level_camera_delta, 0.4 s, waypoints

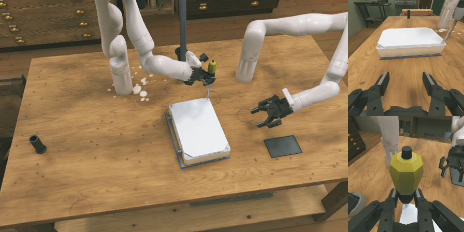R 152 906 927, 73 57 39, 47 0 -88, 32. L 372 1028 788, -88 45 -13, -14 0 99, 70. Camera 1131, 0 79 61, 100 0 0

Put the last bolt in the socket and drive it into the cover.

R499504500500500500468 L500500500500500500500
